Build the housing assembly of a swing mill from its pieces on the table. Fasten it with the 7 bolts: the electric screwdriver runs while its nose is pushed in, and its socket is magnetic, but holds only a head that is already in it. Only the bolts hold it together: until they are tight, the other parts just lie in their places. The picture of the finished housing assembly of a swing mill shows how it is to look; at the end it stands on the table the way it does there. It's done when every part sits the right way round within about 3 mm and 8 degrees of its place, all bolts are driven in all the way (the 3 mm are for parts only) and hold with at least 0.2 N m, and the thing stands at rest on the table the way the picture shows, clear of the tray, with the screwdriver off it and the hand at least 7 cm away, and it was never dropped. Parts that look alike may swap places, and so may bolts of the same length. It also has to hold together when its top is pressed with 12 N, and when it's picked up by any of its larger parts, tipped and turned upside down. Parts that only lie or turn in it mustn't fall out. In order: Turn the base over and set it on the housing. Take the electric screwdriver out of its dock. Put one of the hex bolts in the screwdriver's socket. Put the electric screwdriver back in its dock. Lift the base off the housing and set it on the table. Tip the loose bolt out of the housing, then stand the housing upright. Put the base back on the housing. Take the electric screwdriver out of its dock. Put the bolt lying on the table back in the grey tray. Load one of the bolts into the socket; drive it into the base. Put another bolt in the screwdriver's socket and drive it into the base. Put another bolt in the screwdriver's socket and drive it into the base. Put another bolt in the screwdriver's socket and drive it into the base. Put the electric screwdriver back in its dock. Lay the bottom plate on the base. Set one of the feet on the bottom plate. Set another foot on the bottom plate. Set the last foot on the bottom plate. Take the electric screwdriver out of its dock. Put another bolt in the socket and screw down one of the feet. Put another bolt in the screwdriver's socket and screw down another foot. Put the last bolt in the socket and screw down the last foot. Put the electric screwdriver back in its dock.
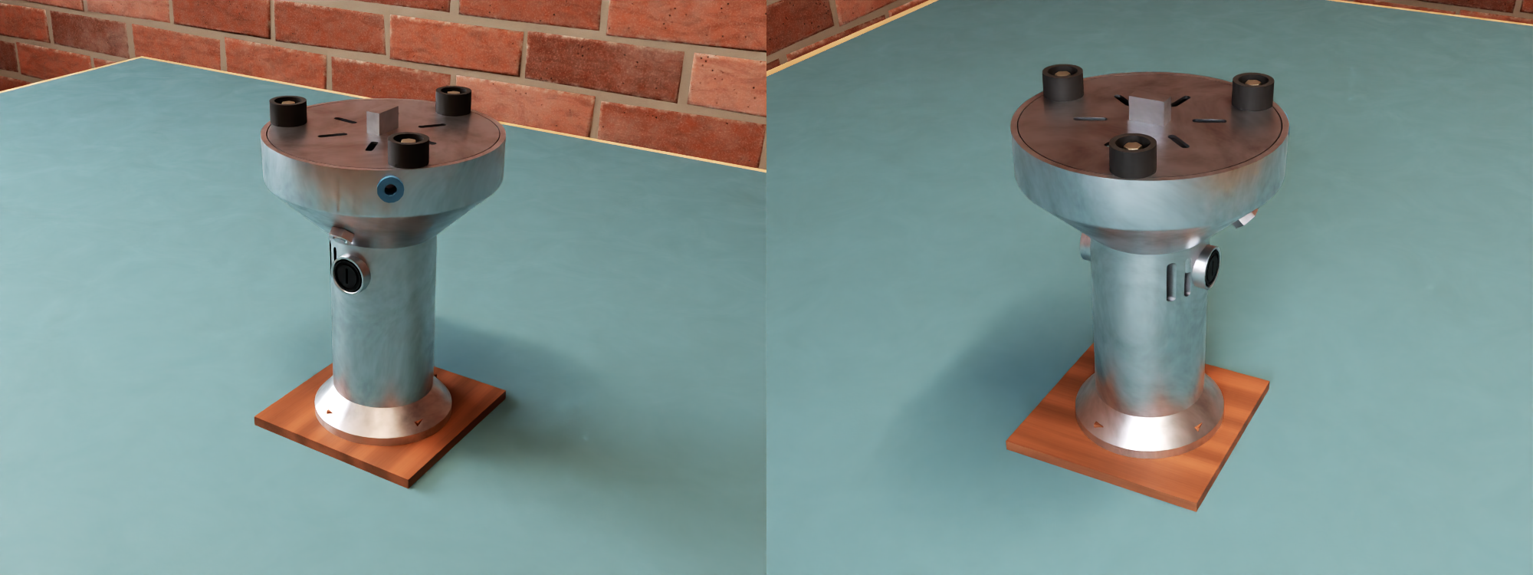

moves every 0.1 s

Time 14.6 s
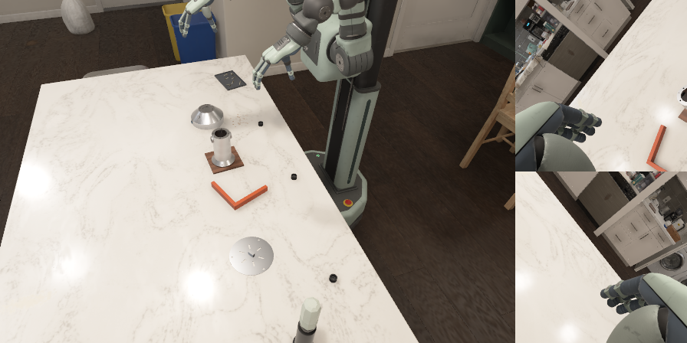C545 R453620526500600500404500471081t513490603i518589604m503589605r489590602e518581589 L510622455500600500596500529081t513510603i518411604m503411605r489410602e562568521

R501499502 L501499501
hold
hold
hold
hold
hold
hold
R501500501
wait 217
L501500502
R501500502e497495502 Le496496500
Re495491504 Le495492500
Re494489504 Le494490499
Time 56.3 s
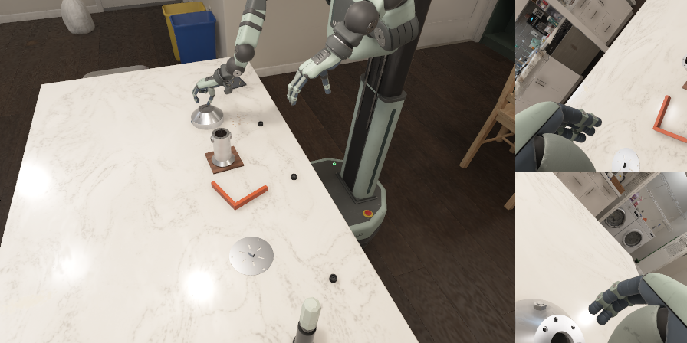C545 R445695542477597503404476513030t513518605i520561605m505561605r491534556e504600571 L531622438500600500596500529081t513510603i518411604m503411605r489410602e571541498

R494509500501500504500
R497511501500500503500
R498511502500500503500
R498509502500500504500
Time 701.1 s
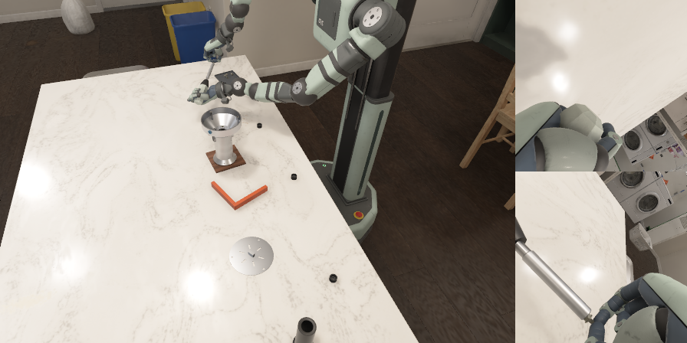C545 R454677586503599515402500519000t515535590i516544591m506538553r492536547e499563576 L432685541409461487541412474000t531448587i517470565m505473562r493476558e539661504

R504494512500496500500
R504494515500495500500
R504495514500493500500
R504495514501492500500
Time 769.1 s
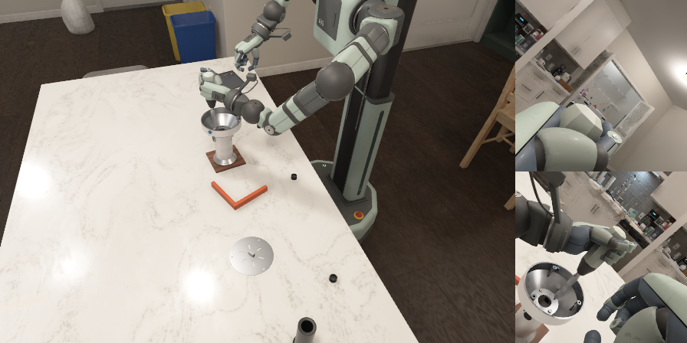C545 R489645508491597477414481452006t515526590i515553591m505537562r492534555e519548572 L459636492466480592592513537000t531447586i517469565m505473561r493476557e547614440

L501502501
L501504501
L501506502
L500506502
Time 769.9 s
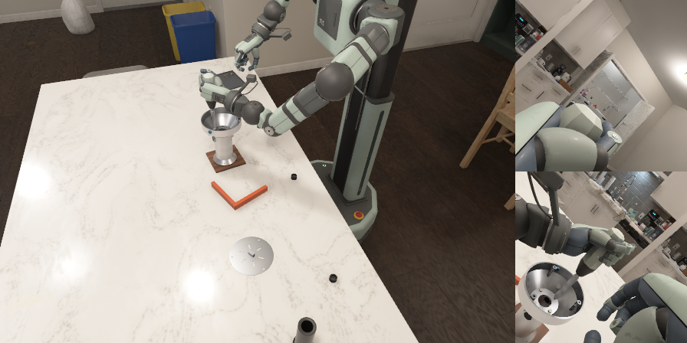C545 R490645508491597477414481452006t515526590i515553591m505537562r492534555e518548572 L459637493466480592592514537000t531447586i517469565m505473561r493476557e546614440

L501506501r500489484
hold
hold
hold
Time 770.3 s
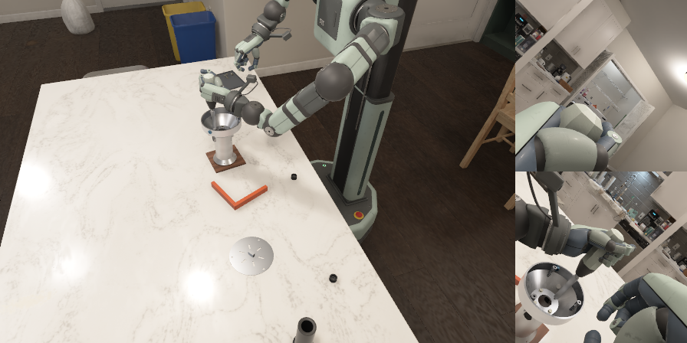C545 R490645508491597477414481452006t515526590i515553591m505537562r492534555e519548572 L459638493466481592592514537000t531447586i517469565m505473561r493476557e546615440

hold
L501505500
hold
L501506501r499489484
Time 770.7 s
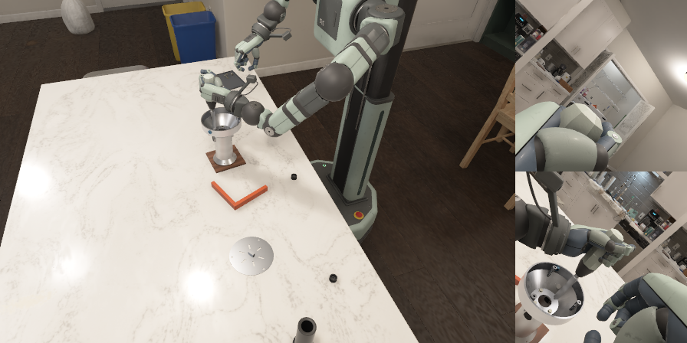C545 R490645508491597477414481452006t515526590i515553591m505537562r492534555e518548572 L459638493466480592592514537000t531447586i517469565m505473561r493476557e546615440

hold
hold
hold
hold
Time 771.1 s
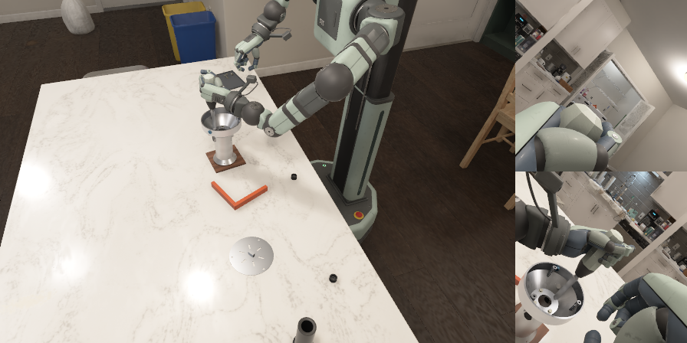C545 R490645508491597477414481452006t515526590i515553591m505537562r492534555e518548572 L459638493466481592592514537000t531447586i517469565m505473561r493476557e546615441

hold
L501505500
hold
hold
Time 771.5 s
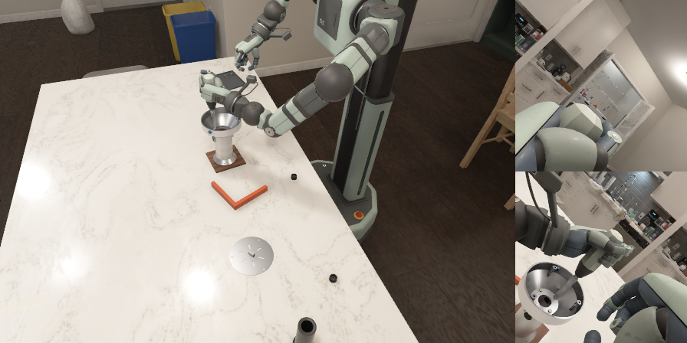C545 R490645508491597477414481452006t515526590i515553591m505537562r492534555e518548572 L459638493466481592592514537000t531447586i517469565m505473561r493476557e546615441

L501506501
hold
hold
hold
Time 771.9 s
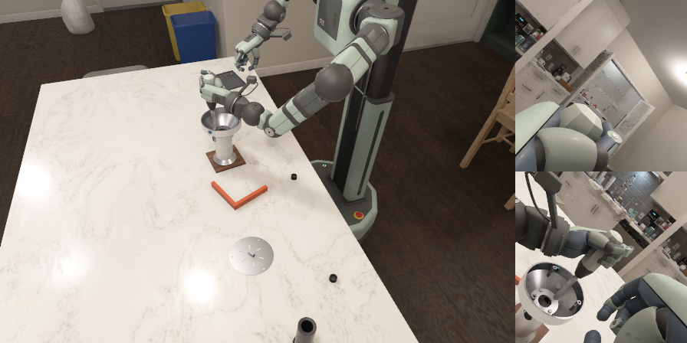C545 R490645508491597477414481452006t515526590i515553591m505537562r492534555e518548572 L459639493466481592592514537000t531447586i517469565m505473561r493476557e546615441

hold
L501505500
hold
hold
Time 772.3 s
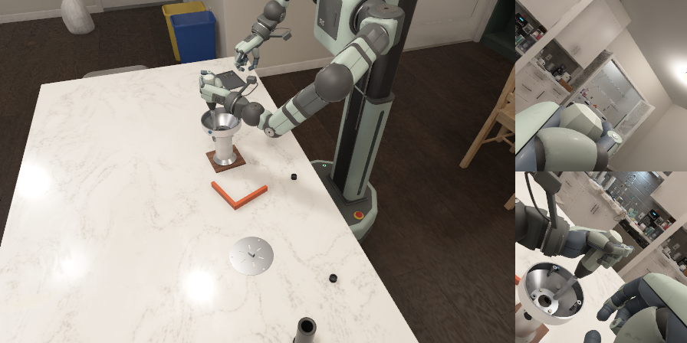C545 R490645508491597477414481452006t515526590i515553591m505537562r492534555e518548572 L459639493466481592592514537000t531447586i517469565m505473561r493476557e546615441

L501506500
Lr499489484
hold
Lm500490485
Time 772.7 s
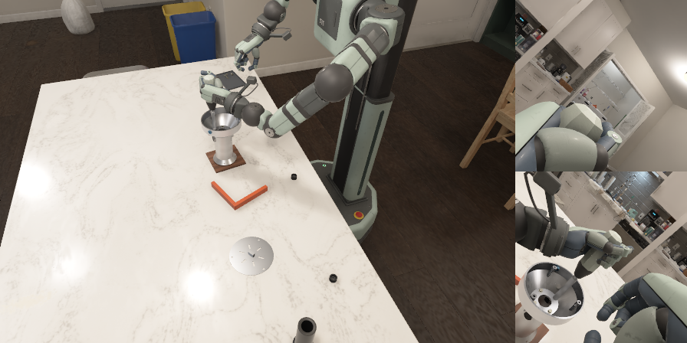C545 R490645508491597477414481452006t515526590i515553591m505537562r492534555e518548572 L459639493466481592592514537000t531447586i517469565m505473561r493476557e546615441

Li500494478
hold
L501506501
hold
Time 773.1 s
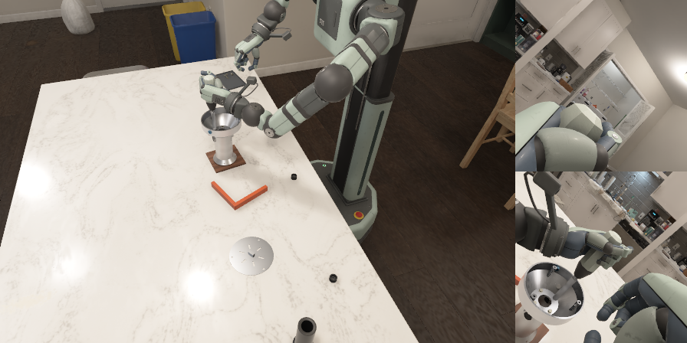C545 R490645508491597477414481452006t515526590i515553591m505537562r492534555e518548572 L459639493466481592592514537000t531447586i517469565m505473561r493476557e546616441

hold
hold
hold
hold
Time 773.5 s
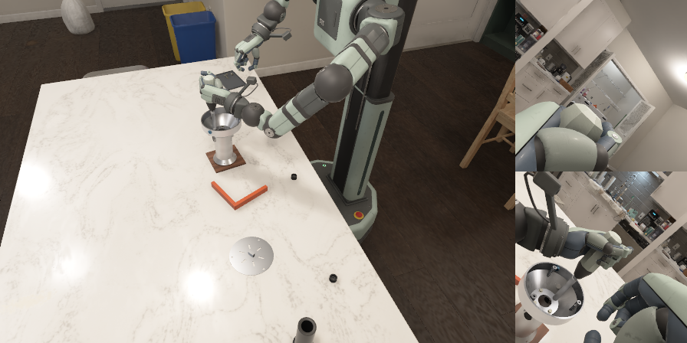C545 R490645508491597477414481452006t515526590i515553591m505537562r492534555e518548572 L459639493466481592592514537000t531447586i517469565m505473561r493476557e546616441

hold
hold
hold
L501505501
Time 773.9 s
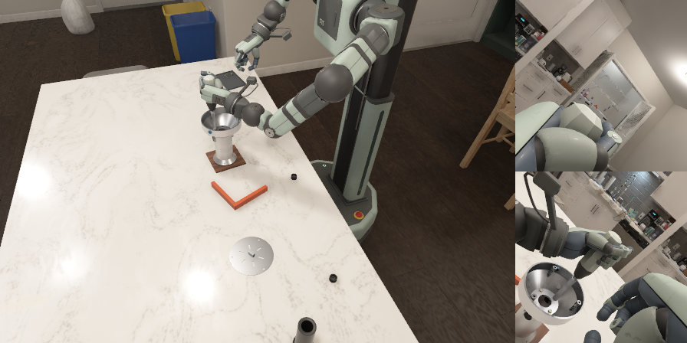C545 R490645508491597477414481452006t515526590i515553591m505537562r492534555e518548572 L459639493465481592592514537000t531447586i517469565m505473561r493476558e546616441

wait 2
Le482494513
hold
L501502500
L501499500
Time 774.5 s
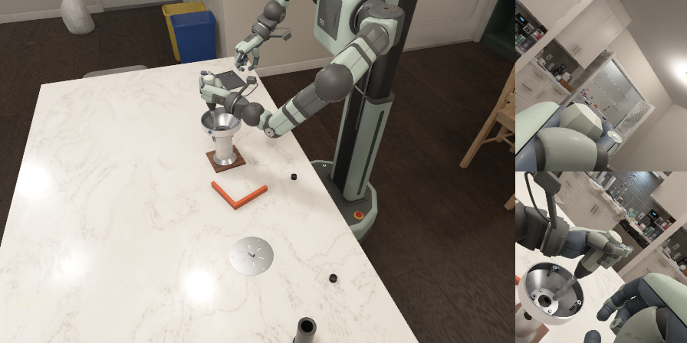C545 R490645508491597477414481452006t515526590i515553591m505537562r492534555e518548572 L459639493466481592592514537000t531447586i517469565m505473561r493476558e546615441

L501497501
L501495501
L501492501
L501490501
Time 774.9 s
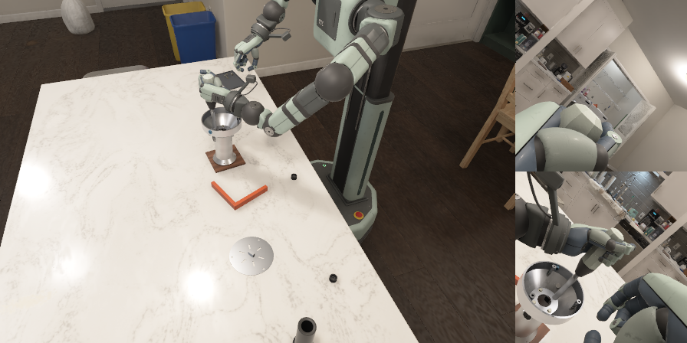C545 R489645508491597478414481452006t515526590i515553591m505537562r492534555e519548572 L459637492466480592592513537000t531447586i517469565m504473561r493476557e546614440

L502491502
hold
hold
hold
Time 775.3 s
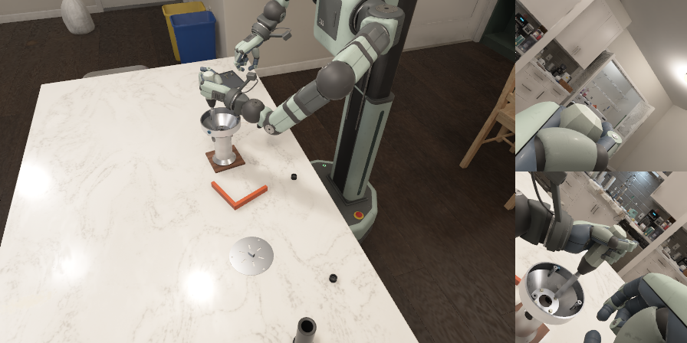C545 R490645508491597477414481452006t515526590i515553591m505537562r492534555e519548572 L459636492466480592592513537000t531447586i517469565m504473561r493476557e547613440

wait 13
Lm501490485
hold
hold
hold
hold
Li501494478
hold
hold
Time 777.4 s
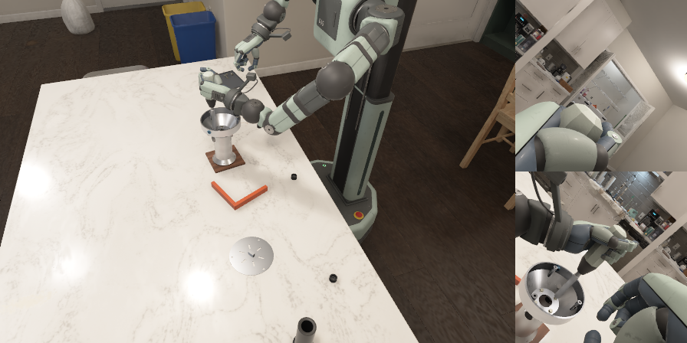C545 R489645508491597477414481452006t515526590i515553591m505537562r492534555e519548572 L459636492466480592592513537000t531447586i517469565m505473561r493476557e547613440

hold
hold
Lm500490485
Li500494478
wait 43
Li500494478
hold
hold
hold
hold
hold
hold
hold
hold
hold
hold
hold
hold
Lr500489483
R500499504 L501496502
R496499510499500500500 L500490502
R492500518498499499500 L501483502
R488502526498498498500 L502476503
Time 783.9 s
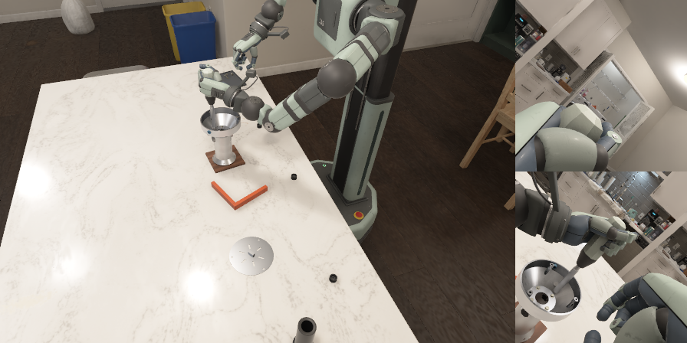C545 R487645512492597476415481452006t515526590i515553591m505537562r492534555e516548576 L459632492466480592592513537000t531447586i517469565m505473561r493476557e547610439

R483502534498498498500 L502471500499499500500
R479502540497498498500 L500468492499497501500
R476502543497498498500 L498470482499493500500
R475502544497497498500 L498479471499488500500
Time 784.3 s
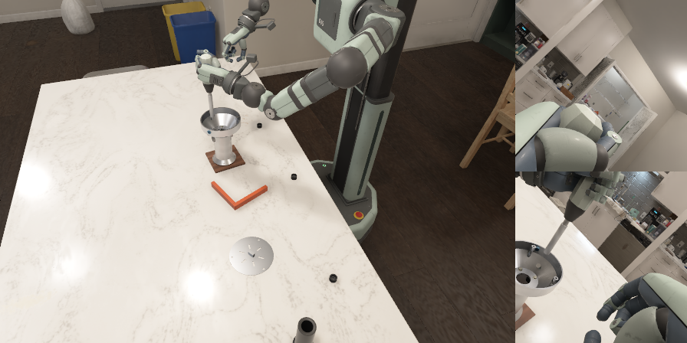C545 R479646526496596473415482450006t515526590i515553591m505537562r492534555e505550598 L459621489463480591590514540000t531447586i517469565m505473561r493476557e552602436

R476502544497497498500 L498487464500485500500
R477501543497498498500 L498493461500484500500
R476499542497498498500 L498497462499484500500
R476500542497497498500 L497502461499484500500
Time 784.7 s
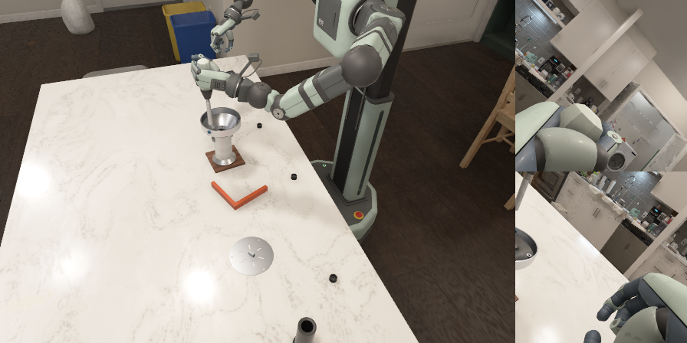C545 R468647544500595468417482448006t515526590i515553591m505537562r492534555e502559627 L457617472443480580579513560000t531447586i517469565m505473561r493476557e559600433

R476501542497497498500e509526548 L495506462500484500500
R476501542497498498500 L495508463500484500500
R476501542497498498500 L496509464499485500500
R477501541497497498500 L497509464499485500500r499489484
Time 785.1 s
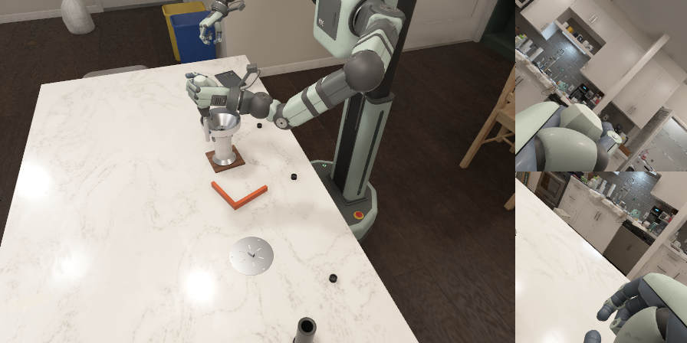C545 R456648565505593463418482445006t515526590i515553591m505537562r492534555e508570647 L454620452424480562560514579000t531447586i517469565m505473561r493476557e560604432

R478501540498498498500 L498511466500485500500
R478501541498498498500 L498513468500486500500
R478501538497498498500 L498514473500488500500
R480501534497498498500 L498515478500490500500
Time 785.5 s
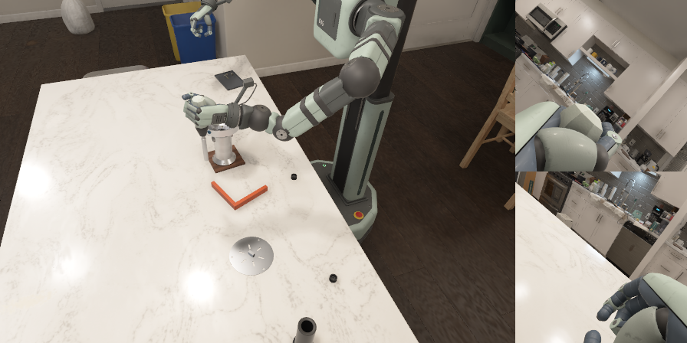C545 R447648580509591460420483443006t515526590i515553591m505537562r492534555e511576654 L452626439414480546544514589000t531447586i517469565m505473561r493476557e558608433

R483501529 L499514482500492500500
R486501523499499499500 L499512486500493500500
R490500518499499499500 L500510489500494499500
R493500514499499500500 L500507493500496499500
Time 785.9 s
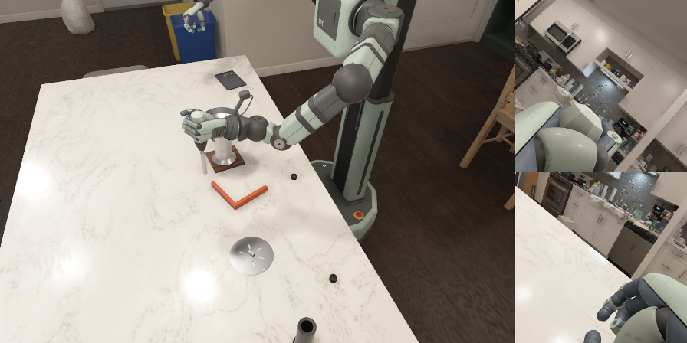C545 R438649592512589457421483441006t515526590i515553591m505537562r492534555e510579655 L451633430409479535533514594000t531447586i517469565m505473561r493476557e556613434

R496500510 L500504496
R499499505 L501501498500499500500
hold
R502499501
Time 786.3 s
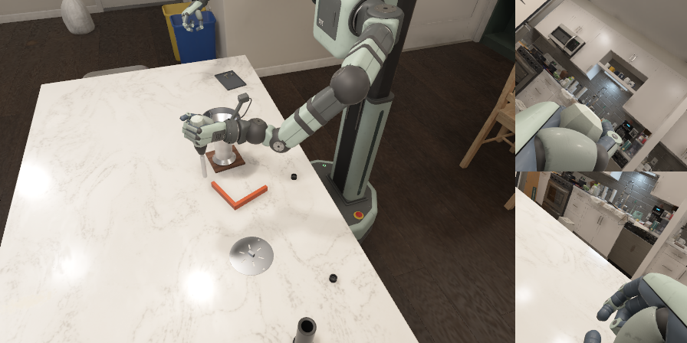C545 R437649595512589457421482441006t515526590i515553591m505537562r492534555e510580655 L451635429408479533531514594000t531447586i517469565m505473561r493476557e555614435

hold
hold
hold
B499504500
Li501494478 B498511500
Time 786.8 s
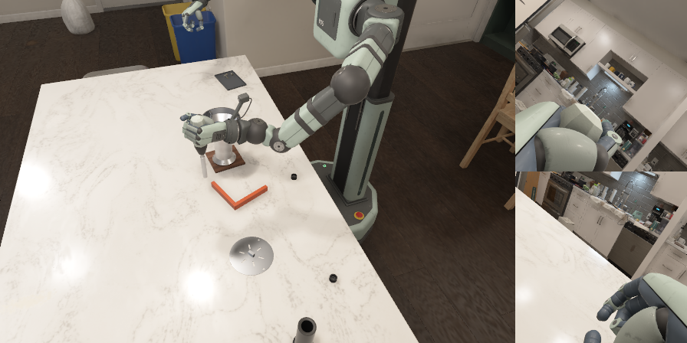C545 R437649595512589457421482441006t515526590i515553591m505537562r492534555e511580655 L451634429408479533531514594000t531447586i517469565m505473561r493476557e555614434

R503498498500500500500 B496519499
L503499497500500499500 B494528499
R504497497500500500500 B493536499
B492542499
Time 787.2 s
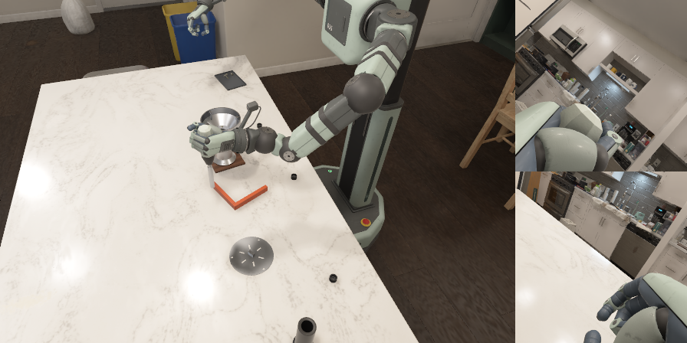C545 R445649583513589456421483441006t515526590i515553591m505537562r492534555e517580644 L458634416408480533531513594000t531446586i517470565m505473561r493476557e561613424

B490548498
Li500494478 B489554498
B488558498
B487562498
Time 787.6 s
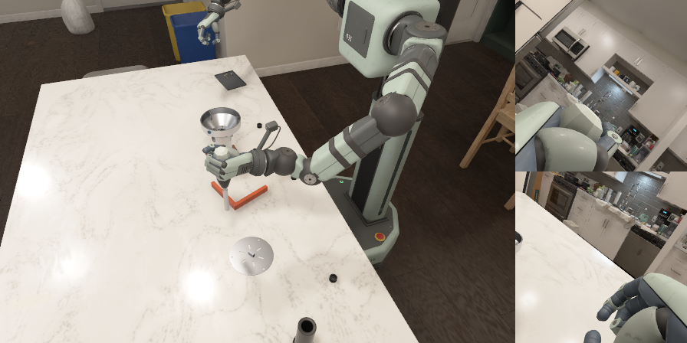C545 R457649562513589456420483442006t515526590i515553591m505537562r492534555e529580624 L469634396408480534532514594000t531447586i517469565m505473561r493476557e573613404

B487565498
B487567498
B486568498
B486567498
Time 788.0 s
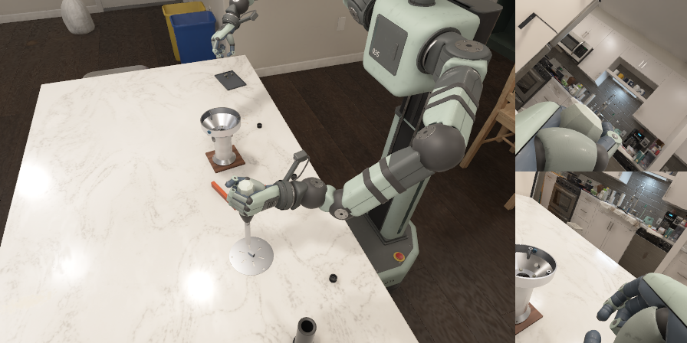C545 R473649536512589456420483443006t515526590i515553591m505537562r492534555e545580599 L484635370408480534532513594000t531447586i517469565m505473561r493476557e587613378

B487565498
B488561498
R500500502 B488559498
B489553498
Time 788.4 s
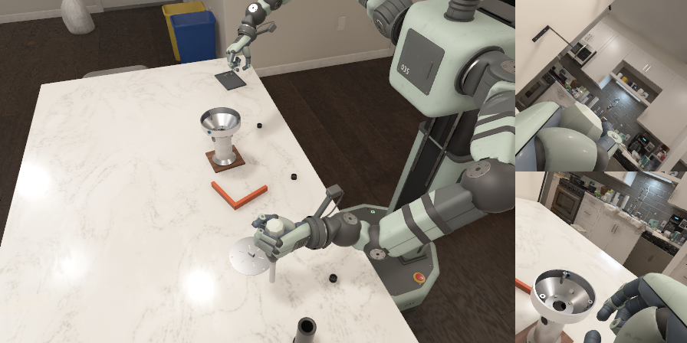C545 R485649515512589456420483443006t515526590i515553591m505537562r492534555e560580574 L495635349408480535533513594000t531447586i517469565m505473561r493476557e600613353

B491547498
B492542498
B493535499
B494527499
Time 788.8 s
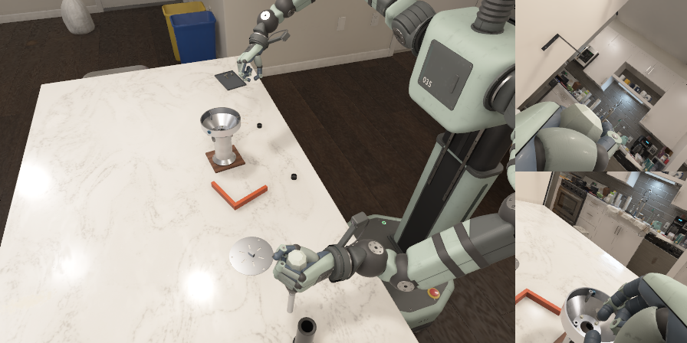C545 R495649497512589456419483443006t515526590i515553591m505537562r492534555e569580558 L505635331409480535533513593000t531447586i517469565m505473561r493476557e608613336

B496519499
B498511500
hold
hold
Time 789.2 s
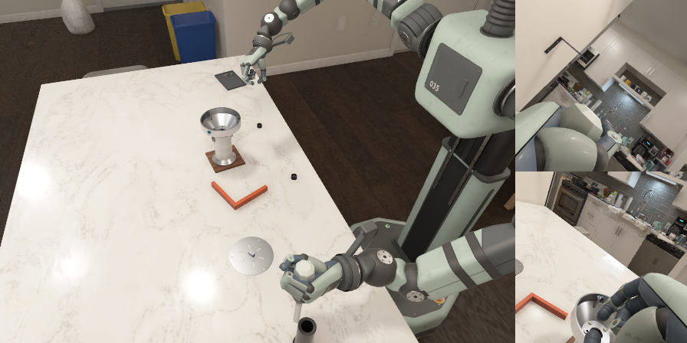C545 R497649494512589456419483443006t515526590i515553591m505537562r492534555e572580552 L507635328409480535533513593000t531447586i517469565m505473561r493476557e611613331

L501498502
hold
hold
hold
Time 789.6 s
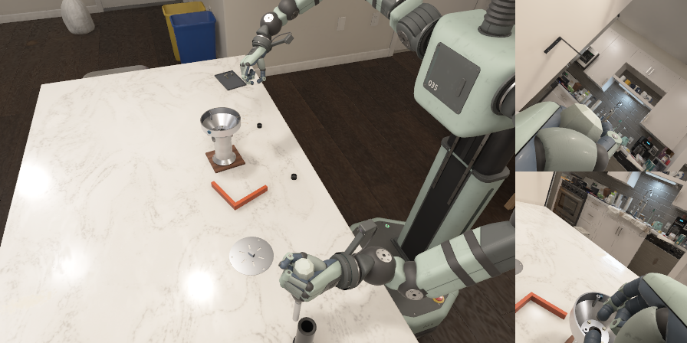C545 R497649495512589456419483443006t515526590i515553591m505537562r492534555e572580553 L507634328409480535533513593000t531447586i517469565m505473561r493476557e611613331

hold
hold
hold
hold
hold
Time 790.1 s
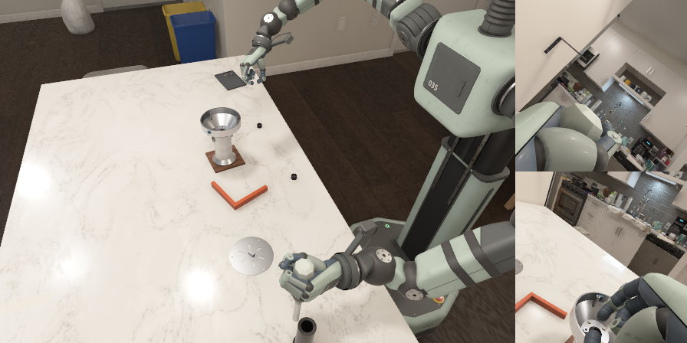C545 R497649495512589456419483443006t515526590i515553591m505537562r492534555e572580553 L506634328409480535533513593000t531447586i517469565m505473561r493476557e611613331

hold
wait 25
L502499500
L504506501500499500500
L507512501500498500500
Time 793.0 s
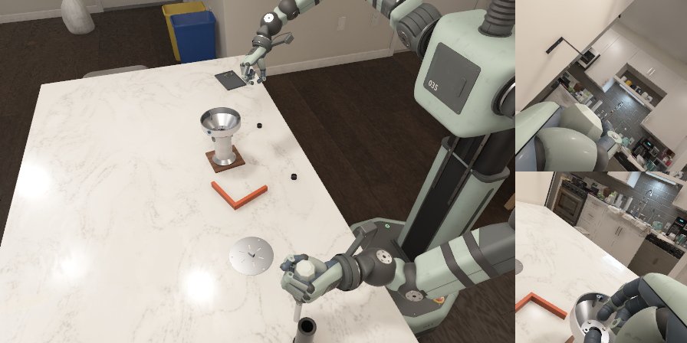C545 R497649495512589456419483443006t515526590i515553591m505537562r492534555e572580553 L507637328408480534532513594000t531447586i517469565m505473561r493476557e611614331

L507513500
L505509499500499500500
L503505500
hold
